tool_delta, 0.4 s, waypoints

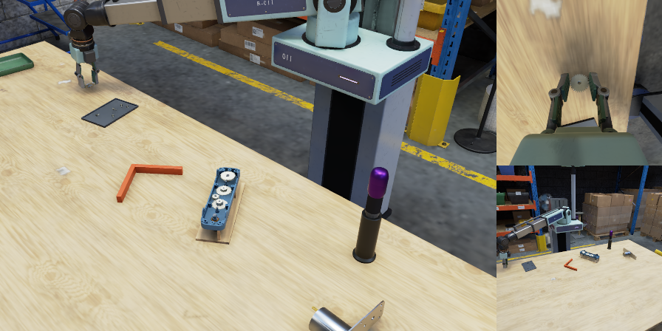R -523 721 1485, -10 99 11, 78 1 63, 35. Base. Camera 753, 0 58 81, 100 0 0

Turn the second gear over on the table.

R505500501500460500497 B500500500
